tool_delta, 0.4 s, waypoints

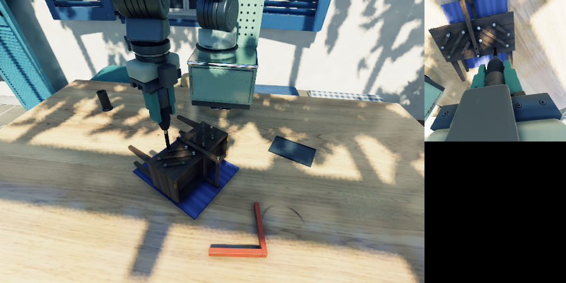R -111 256 391, -1 100 0, -60 -1 -80, 32. Camera 502, 1 66 75, 100 -1 0

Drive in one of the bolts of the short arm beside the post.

R499499498500500500490
